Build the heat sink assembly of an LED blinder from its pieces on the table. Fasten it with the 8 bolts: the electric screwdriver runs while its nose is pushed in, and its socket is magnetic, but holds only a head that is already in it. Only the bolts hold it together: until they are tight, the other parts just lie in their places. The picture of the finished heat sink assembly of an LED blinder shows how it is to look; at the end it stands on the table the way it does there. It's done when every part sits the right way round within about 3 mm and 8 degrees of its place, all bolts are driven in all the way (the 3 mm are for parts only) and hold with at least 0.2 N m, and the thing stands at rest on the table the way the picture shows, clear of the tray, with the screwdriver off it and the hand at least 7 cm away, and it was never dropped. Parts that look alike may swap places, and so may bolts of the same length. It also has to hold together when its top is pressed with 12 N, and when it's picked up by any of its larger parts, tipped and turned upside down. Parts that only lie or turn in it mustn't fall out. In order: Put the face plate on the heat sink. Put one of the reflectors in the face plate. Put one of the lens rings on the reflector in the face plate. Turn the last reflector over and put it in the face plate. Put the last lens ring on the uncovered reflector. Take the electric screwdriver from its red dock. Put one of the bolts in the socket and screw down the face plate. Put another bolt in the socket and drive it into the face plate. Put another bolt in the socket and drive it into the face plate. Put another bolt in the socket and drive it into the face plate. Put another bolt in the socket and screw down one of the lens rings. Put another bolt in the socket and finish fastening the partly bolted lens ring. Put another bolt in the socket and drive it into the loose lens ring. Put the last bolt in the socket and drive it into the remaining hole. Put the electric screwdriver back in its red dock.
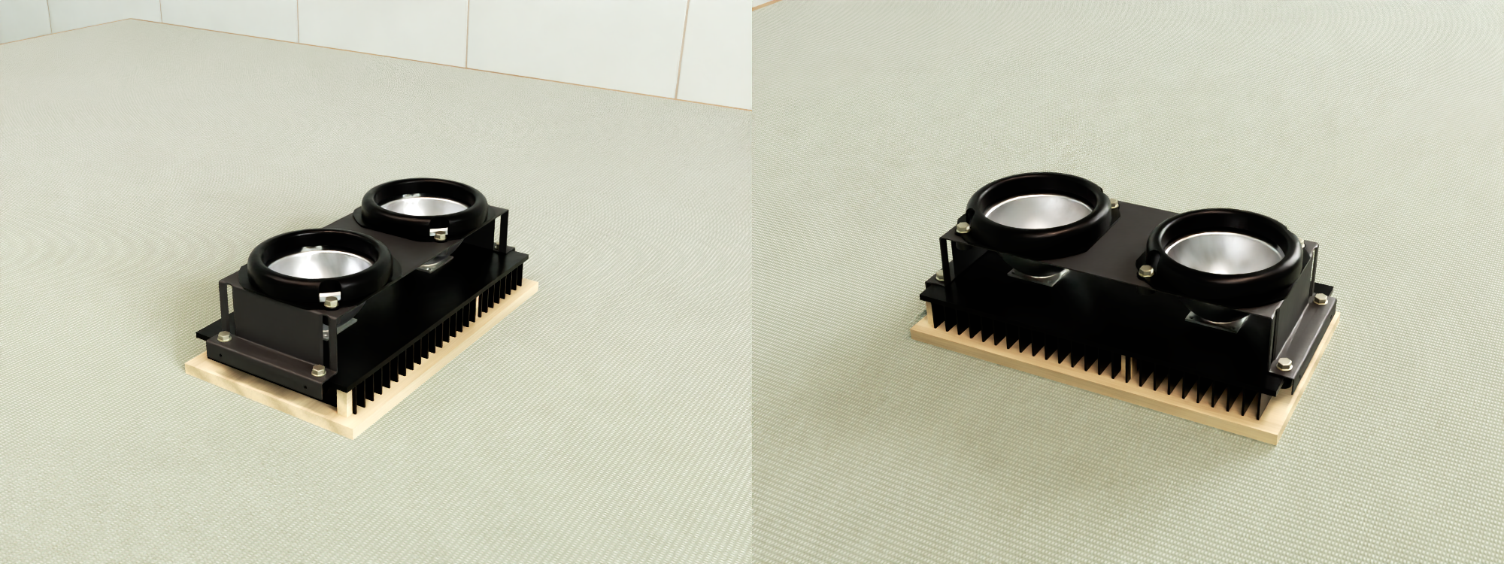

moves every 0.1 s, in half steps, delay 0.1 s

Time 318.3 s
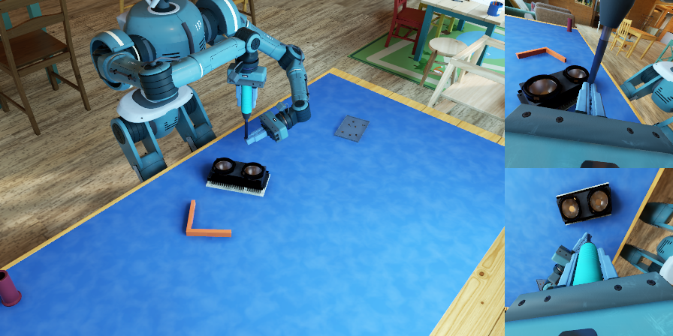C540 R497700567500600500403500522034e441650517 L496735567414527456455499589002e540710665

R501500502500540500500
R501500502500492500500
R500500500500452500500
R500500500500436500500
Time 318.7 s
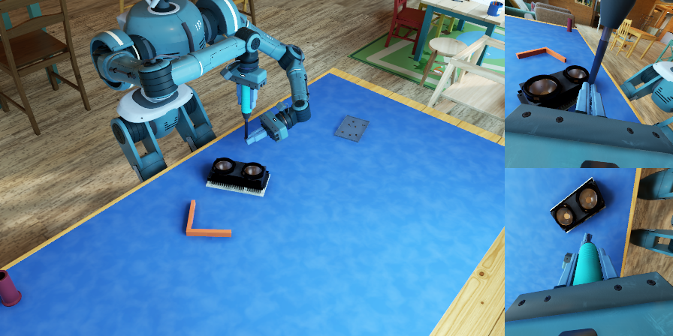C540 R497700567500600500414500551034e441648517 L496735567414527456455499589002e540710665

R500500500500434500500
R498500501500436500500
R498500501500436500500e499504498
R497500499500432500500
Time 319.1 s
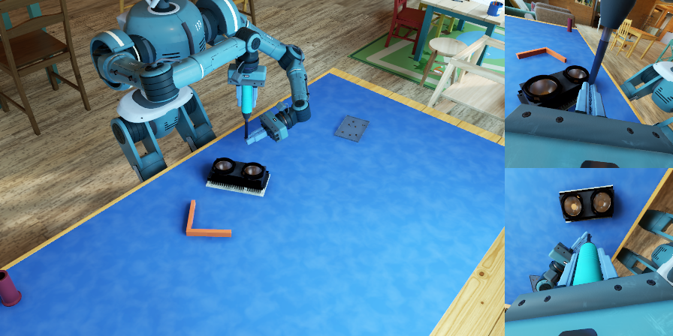C540 R497700567500600500400500506034e442651517 L496735567414527456455499589002e540710665

R499500498500430500500
R500500500500428500500
R500498500500444500500
R500498500500478500500
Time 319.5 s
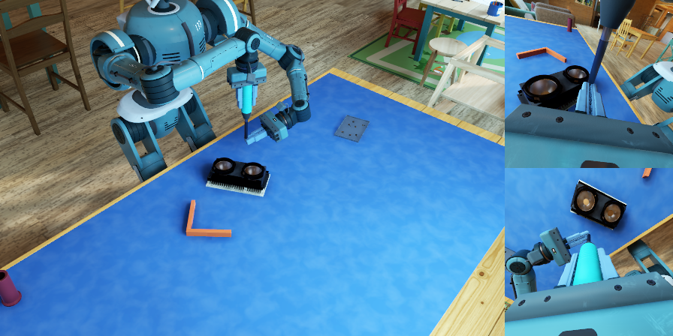C540 R497700567500600500407500463034e442653517 L496735567414527456455499589002e540710665

R500500500500490500500
R500500500500470500500
R500500500500470500500
R500500500500510500500
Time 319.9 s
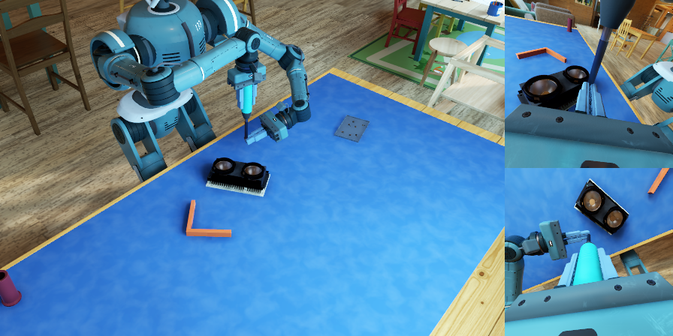C540 R497700567500600500417500444034e442654517 L496735567414527456455499589002e540710665

R502500499500548500500
R502500499500564500500
R500500500500566500500
R501500502499564498500
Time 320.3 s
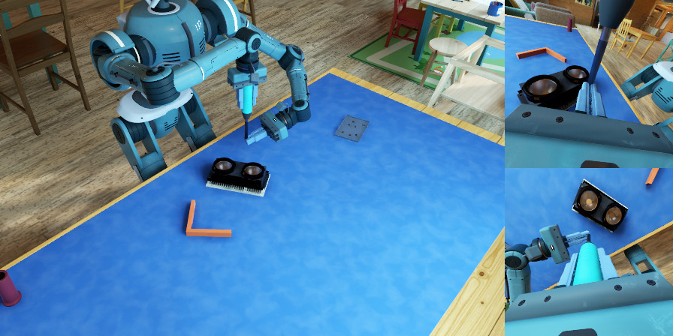C540 R497700567500600501408500460034e442653517 L496735567414527456455499589002e540710665

R501500502499564498500
R501500502500568500500e496484501
R500500500500570500500
R500500500500572500500
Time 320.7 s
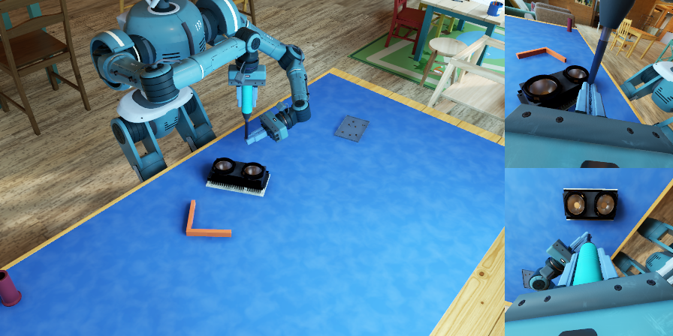C540 R497700567500600500400500507034e442651517 L496735567414527457455499589002e540710665

R500500500500552500500
R500500500500510500500
R498500501500482500500
hold
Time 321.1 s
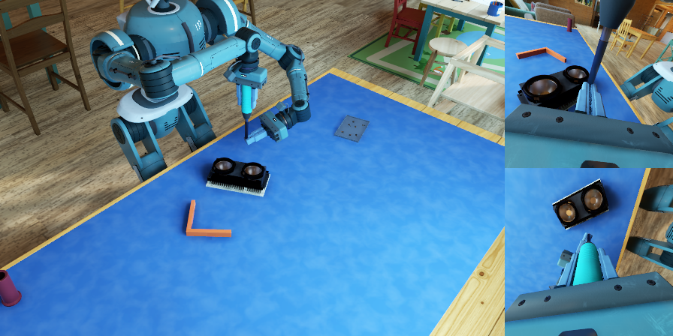C540 R497700567500600500408500539034e442649517 L496735567414527456455499589002e540710665

hold
R500500500500498500500
hold
hold
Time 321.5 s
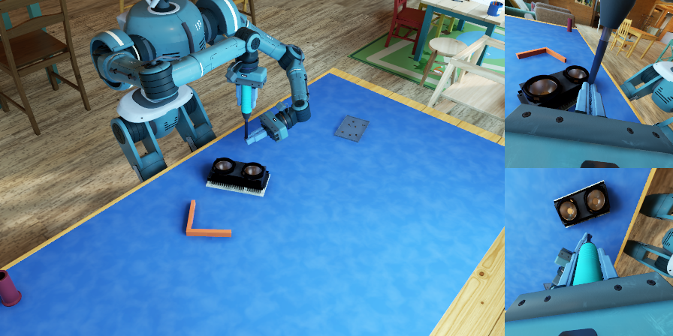C540 R497700567500600500405501533034e442649517 L496735567414527456455499589002e540710665

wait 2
R500498500
R500494500
hold
R500494500
hold
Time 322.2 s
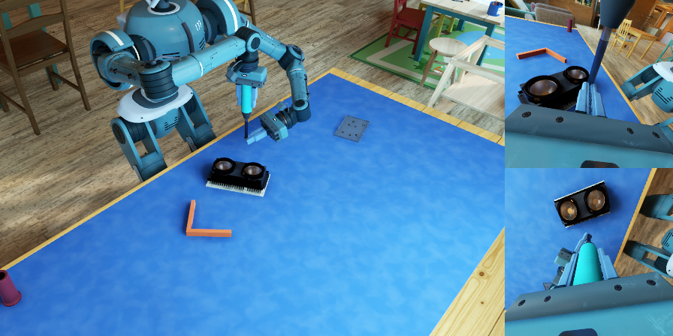C540 R497699567500600500405500532034e442649517 L496735567414527456455499589002e540709665

hold
hold
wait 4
R500496500
R500490500
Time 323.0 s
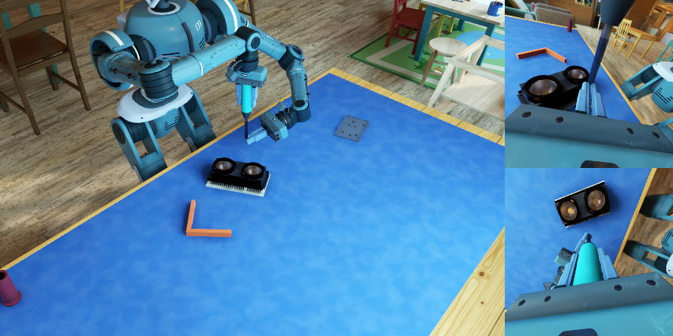C540 R497699567500600500405501532034e442649517 L496735567414527456455499589002e540710665

R500486500
R498486501
R498488501
hold
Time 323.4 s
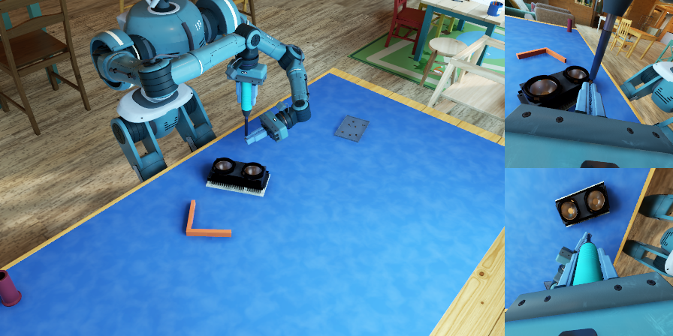C540 R497697567500600500405501532034e441648517 L496735567414527456455499589002e540710665

hold
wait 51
R500500500
R500502500
R500504500
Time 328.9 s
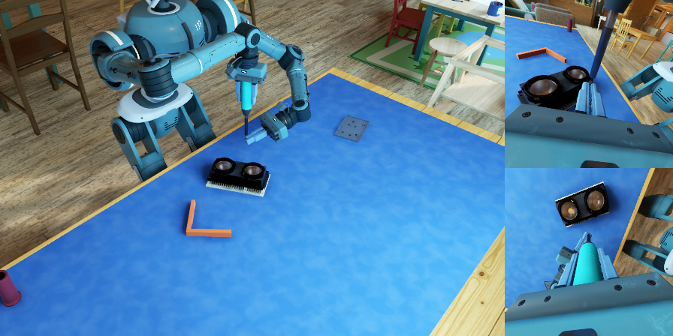C540 R497696567500600500405501532034e441648517 L496735567414527456455499589002e540710665

R500504500
R499504498
R497504499
R498504501
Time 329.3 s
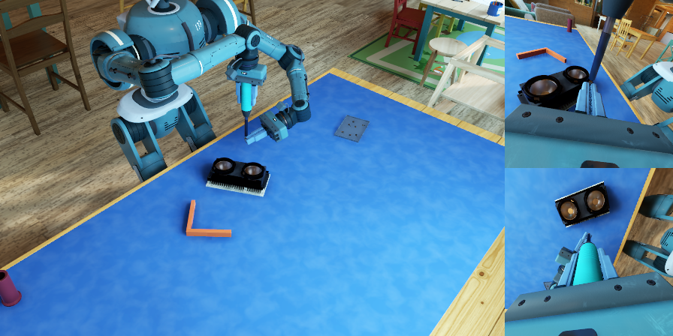C540 R497698567500600500405501532034e441648517 L496735567414527456455499589002e540710665

R498504501
R498504501
R500504500
R500504500
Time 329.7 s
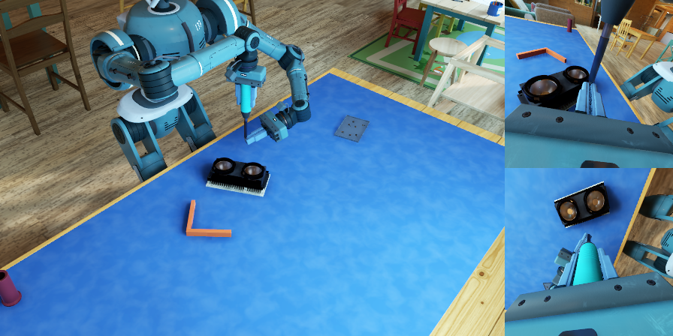C540 R497699567500600500405501532034e441649517 L496735567414527456455499589002e540710665

R501504502
R500504500
R500498500
hold
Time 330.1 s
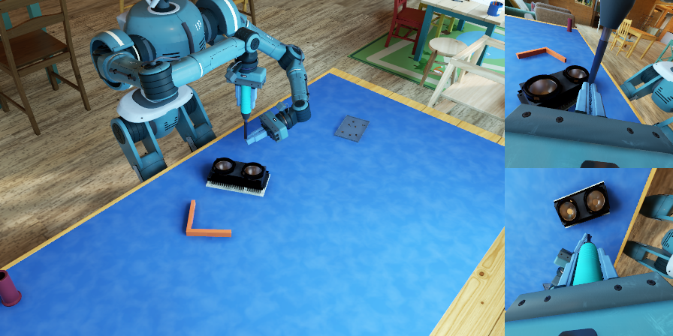C540 R497700567500600500405500532034e441650517 L496735567414527456455499589002e540710665

hold
hold
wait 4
R500498500500504500500
R501500502502524499500
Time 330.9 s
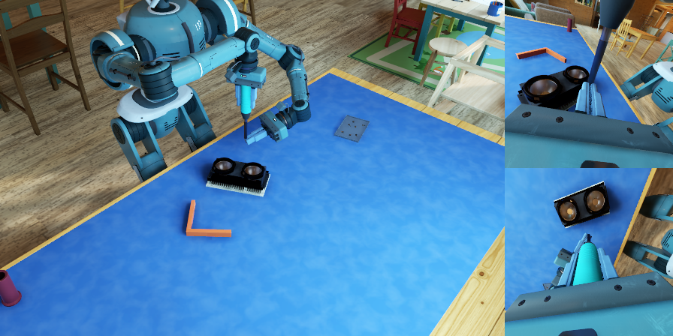C540 R497700567500600500405500532034e441649517 L496735567414527456455499589002e540709665

R501502502502546499500
R502502499502560499500
R502502499500566500500
R502502499500566500500
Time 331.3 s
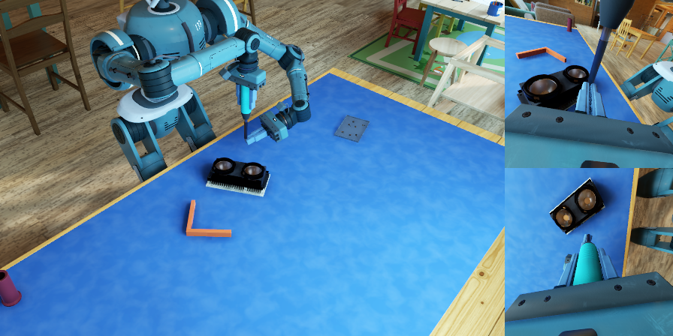C540 R497700567500600500418500557034e441648517 L496735567414527457455499589002e540710665

R501502502499558498500
R501500502499516498500
R499500503501468497500
R498500501502442499500
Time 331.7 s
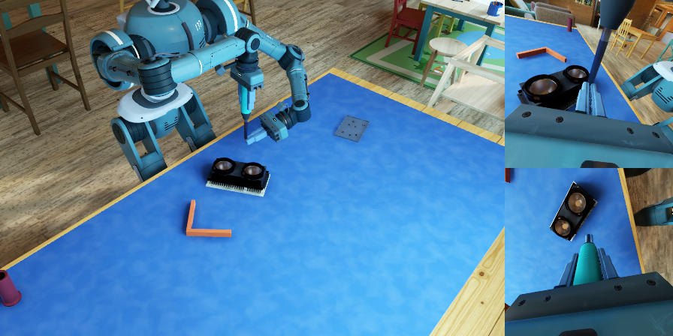C540 R497700567500600499439501579034e441647517 L496735567414527456455499589002e540709665

R498502501502434499500
R499502503502434499500
R499502503502436499500
R499502503502434499500
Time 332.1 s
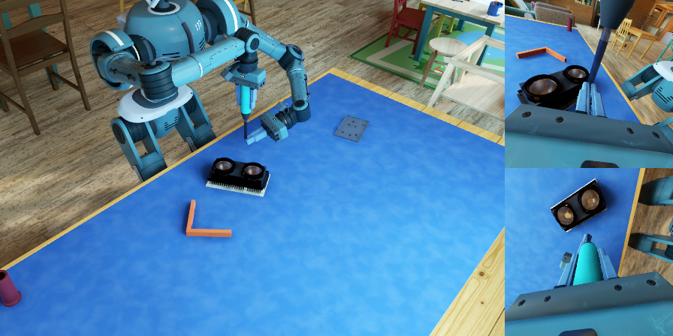C540 R497700567501600499410501543034e441649517 L496735567414527457455499589002e540709665

R498502501502430499500
R498502501503428501500
R498502501501432502500e499506498
R498502501501460502500
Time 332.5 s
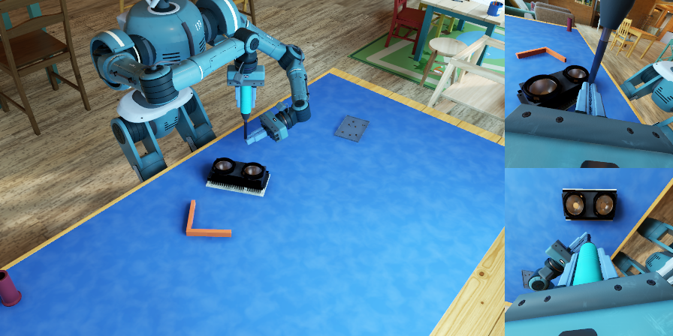C540 R496700567501600500400501494034e442652516 L496735567414527457455499589002e540709665

R500500500
R500500500502482499500
R500502500502464499500
R500502500500488500500
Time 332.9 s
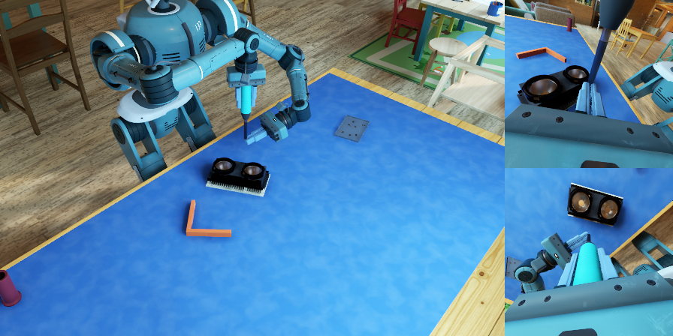C540 R496700567501600500403501475034e442652516 L496735567414527457455499589002e540710665

R502500499501532502500
R502500499500558500500
R502500499500566500500
R502500499500566500500
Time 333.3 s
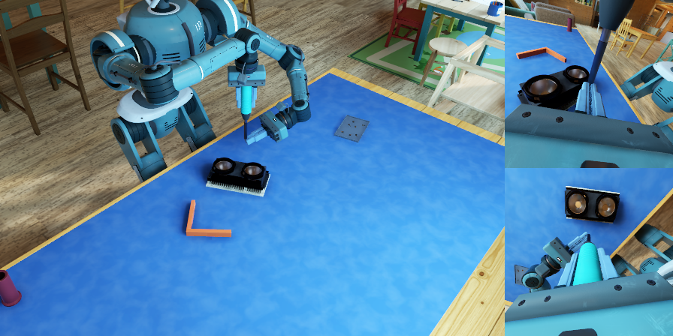C540 R497700567500600500400500497034e442652516 L496735567414527456455499589002e540710665

R501502502500564500500
R501502502499566498500
R501500502499570498500
R500500500501572497500
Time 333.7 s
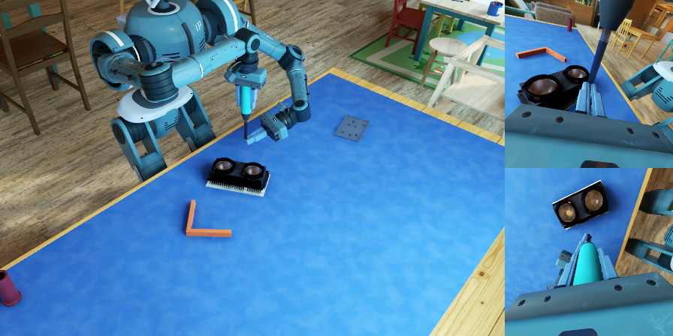C540 R497700567500600499410500544034e442650517 L496735567414527457455499589002e540710665

R500502500502566499500
R500502500502530499500
R500500500500492500500
R498500501500480500500
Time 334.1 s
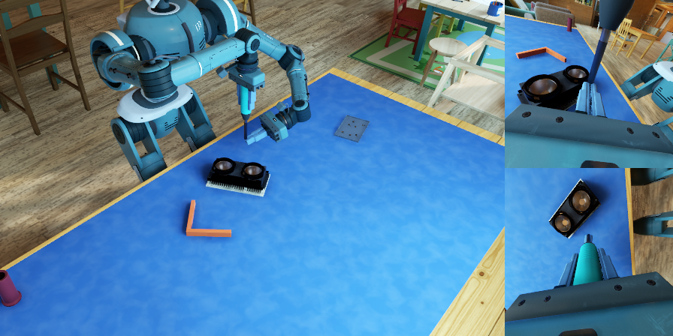C540 R497700567500600500429500570034e441649517 L496735567414527457455499589002e540710665

Re497496499
hold
hold
hold
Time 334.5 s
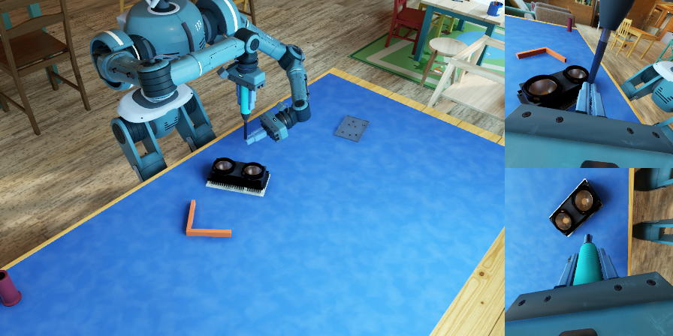C540 R497700567500600500424500565034e441648517 L496735567414527457455499589002e540710665

hold
R501500502
R501496502
R501492502
R499492503502500499500
hold
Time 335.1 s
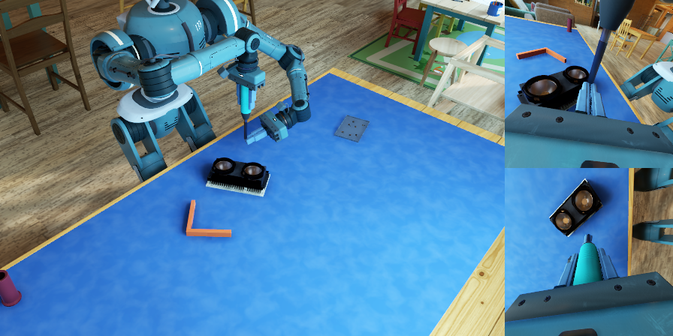C540 R497700567500600499424500565034e441648517 L496735567414527457455499589002e540710665

hold
hold
hold
hold
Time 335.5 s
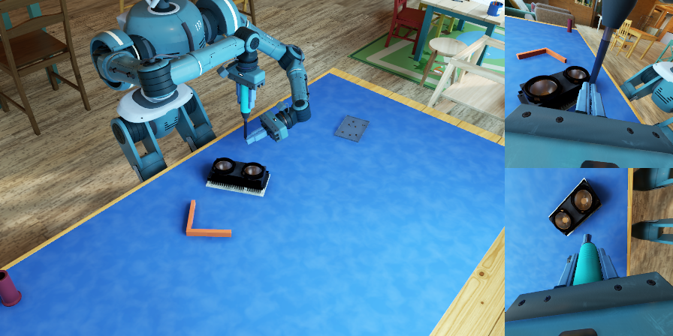C540 R497699567500600500424500565034e441648517 L496735567414527456455499589002e540710665

hold
hold
hold
R500494500
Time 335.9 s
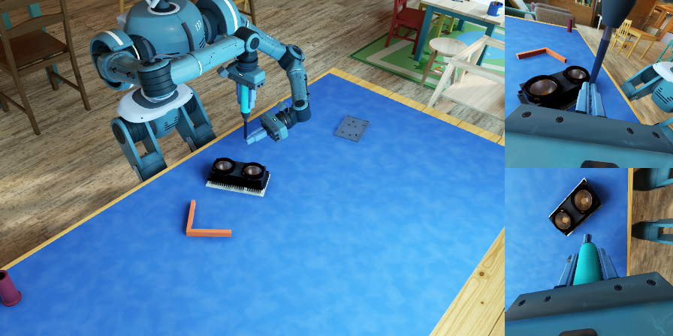C540 R497699567500600500424500565034e441648517 L496735567414527456455499589002e540710665

R499490498
R500486500
R500486500
R500490500
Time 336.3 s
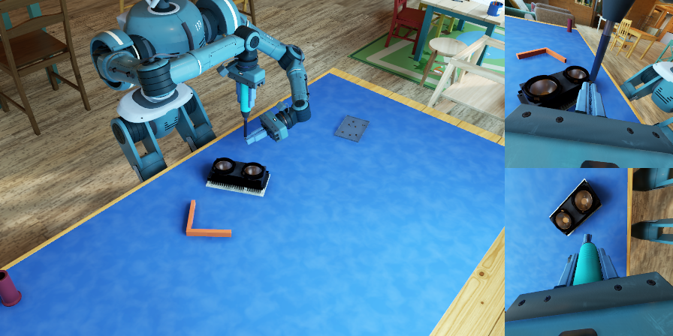C540 R496698567500600500424500565034e441647517 L496735567414527456455499589002e540710665

R500494500
hold
hold
hold
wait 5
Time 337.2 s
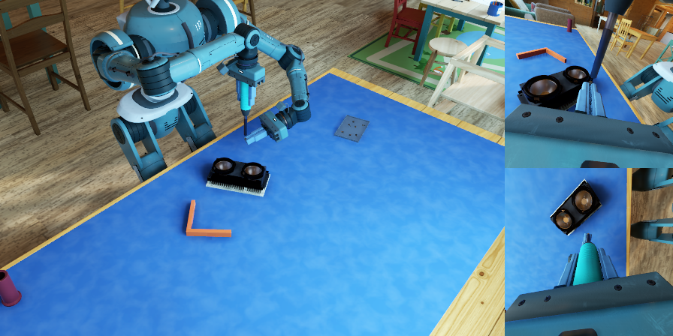C540 R497697567500600500424500565034e441647517 L496735567414527456455499589002e540710665

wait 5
L505502502499500498500
L513502506500500494500
L529502514499502487500
L545504523501504480500
L562506534501504474500
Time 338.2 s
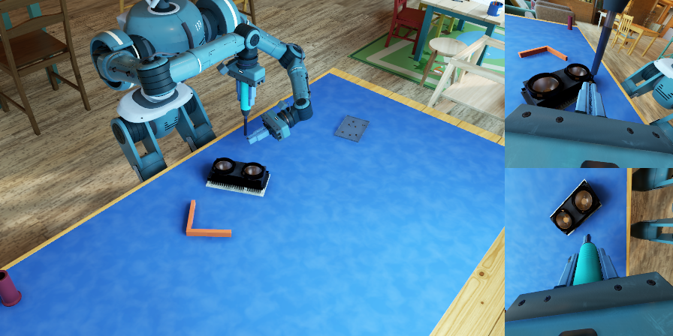C540 R497697567500600500424500565034e441647517 L499735568415531457455502589002e541708666

L576506541500506468500
L582506546502508465500
L584508545501510463500
L583508543503510464500
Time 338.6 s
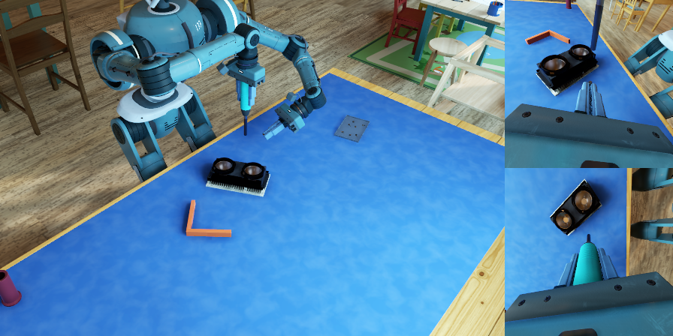C540 R497697567500600500424500565034e441647517 L514737576422549460460511591002e544701671

L586508540503510464500
L586508540503512464500e510464509
L589508541503512464500
L587508543504512466500
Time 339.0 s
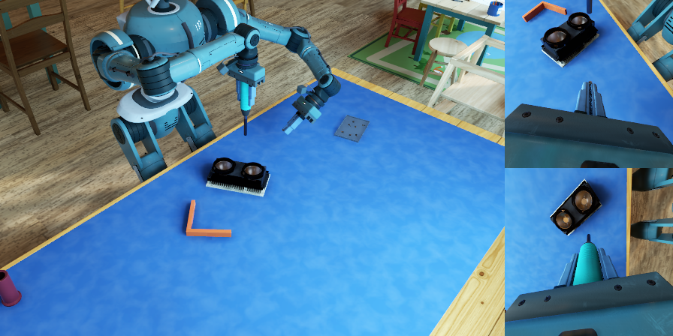C540 R497697567500600500424500565034e441646517 L533739585435568467471518594002e546694674

L588512545504512466500
L588514545506514466500
L587514543507516467500
L587514543509516467500
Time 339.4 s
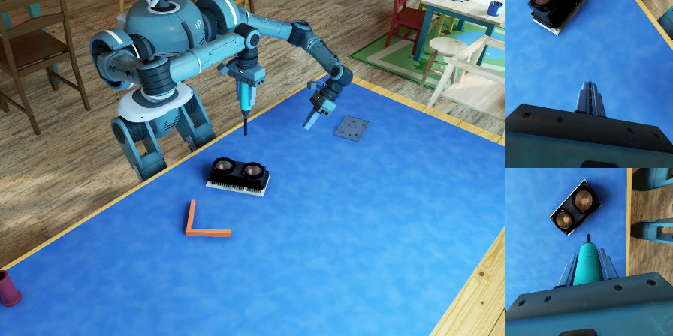C540 R497697567500600500424500565034e441646517 L549741593449582473483521596002e547689676

L585512542509514467500
L585512542509514469500
L587514542509516469500
L587520543509518469500e505486496
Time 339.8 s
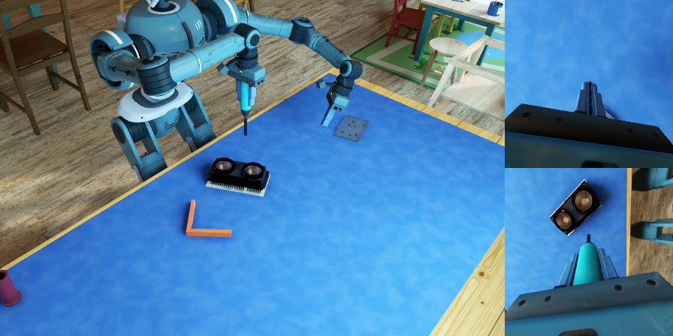C540 R496697567500600500424500565034e441646517 L570744604469594484500517599002e548686676

L586522544511516468500
L582526546513516472500
L576532541511516474500
L560538533511512479500
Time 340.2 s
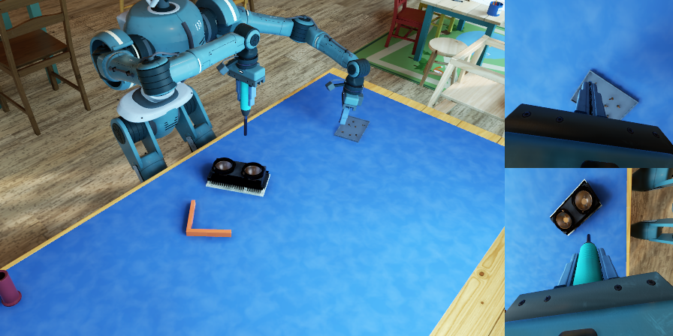C540 R496697567500600500424500565034e441646517 L588748613489599495515507599002e548685675

L538542522507508484500
L519538510503504490500
L508526503
L502512499
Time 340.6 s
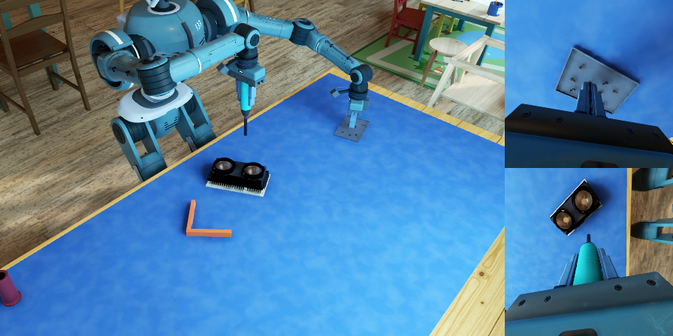C540 R497697567500600500424500565034e441646517 L597756618500600500522500598002e548687673

R500498500
hold
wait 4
L498502501
L498506501
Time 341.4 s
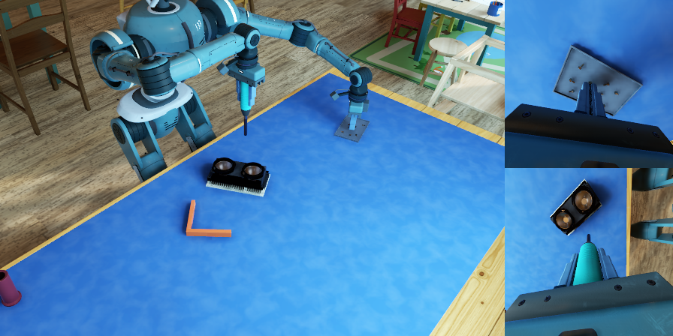C540 R497697567500600500424500565034e441646517 L598758618501600500522500598002e548688673

L498508501
L500508500
L500508500
L500508500
